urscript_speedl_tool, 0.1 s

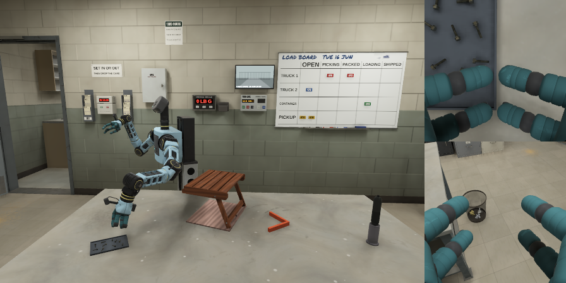R -808 265 1927, -37 34 -87, -92 0 39, 45, tips 18 -31 131, 19 31 131, -19 31 131, -19 -31 131. L -424 579 1027, -34 93 -16, -41 0 91, 3, tips 19 10 109, 19 -10 109, -19 -10 109, -19 10 109. Base. Camera 625, 0 18 98, 100 0 0

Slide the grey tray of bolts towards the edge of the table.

speedl(in_tool([0.000, 0.000, 0.000, 0.00, 0.00, 0.00]), a=5) # right
rq_move(151) # right
set_thumb([0.000, 0.000, 0.000]) # right
set_index([0.000, 0.000, 0.000]) # right
set_middle([0.000, 0.000, 0.000]) # right
set_ring([0.000, 0.000, 0.000]) # right
speedl(in_tool([-0.011, 0.003, 0.023, 0.00, 0.00, 0.00]), a=5) # left
rq_move(247) # left
set_thumb([0.000, 0.000, 0.000]) # left
set_index([0.000, 0.000, 0.000]) # left
set_middle([0.000, 0.000, 0.000]) # left
set_ring([0.000, 0.000, 0.000]) # left
set_base([0.000, 0.000, 0.00])
